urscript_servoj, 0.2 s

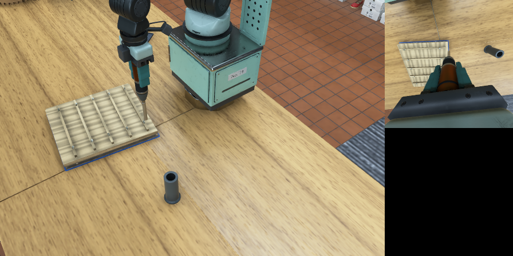R joints -22 11 -4 134 2 35 16, 307 72 264, 0 0 -100, 0 100 0, 35. Camera 645 818 912, -39 -57 -73, -82 57 -1
servoj([-0.3841, 0.1951, -0.0721, 2.3370, 0.0305, 0.6069, 0.2836])
rq_move(159)

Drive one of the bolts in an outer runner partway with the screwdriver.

servoj([-0.3183, 0.2072, -0.0934, 2.4037, 0.0368, 0.5317, 0.1917])
rq_move(254)
